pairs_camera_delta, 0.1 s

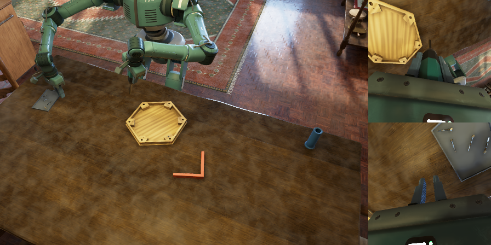R -641 -146 1485, 8 72 69, -78 -38 49, 18. L -229 -200 1259, -23 40 89, -57 -80 21, 34. Base. Camera 1111, 0 -64 -77

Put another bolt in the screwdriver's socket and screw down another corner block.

R: position x=-49 y=-6 z=+13 rotation rx=+3.5 ry=+3.0 rz=+6.9 | L: position x=+0 y=-1 z=-1 grip=-34 | base forward=+0 left=+0 turn_left=+0.0
